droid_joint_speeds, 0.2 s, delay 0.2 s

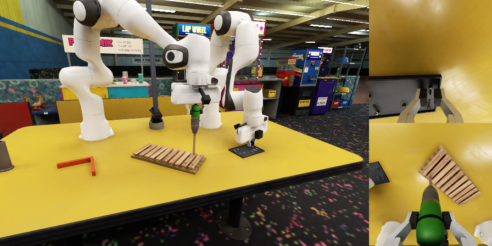R joints 27 20 22 110 -8 53 52, 478 89 222, -2 -1 -100, 0 -100 1, 36. L joints -1 19 -9 154 -31 8 35, 438 416 22, -3 12 -99, -26 96 13, 11. Camera 1155 -175 401, -91 29 -30, 30 95 1

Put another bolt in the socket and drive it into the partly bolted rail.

[-0.01, 0.00, 0.00, 0.00, 0.00, -0.01, -0.01, 1.00, -0.11, 0.01, 0.07, -0.02, -0.15, 0.01, 0.11, 0.86]
